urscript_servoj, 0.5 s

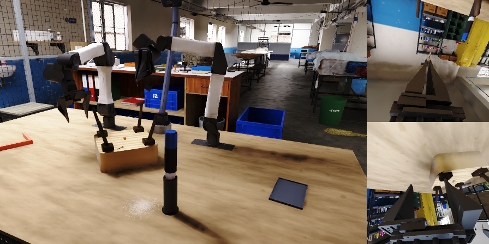R joints 5 -4 107 58 58 -50, 358 -215 902, 24 54 -80, -88 48 6, 74. L joints 71 -7 90 54 162 45, 303 57 1080, 97 11 -22, -11 99 2, 6. Camera 1135 604 1220, -88 -37 -30, -39 92 2
servoj([0.0801, -0.0779, 1.8626, 1.0153, 1.0198, -0.8726]) # right
rq_move(2) # right
servoj([1.2470, -0.1139, 1.5655, 0.9493, 2.8334, 0.7875]) # left
rq_move(235) # left

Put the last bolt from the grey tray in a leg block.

servoj([1.4720, -0.1153, 1.7000, 0.7077, 2.9563, 0.7530]) # left
rq_move(255) # left
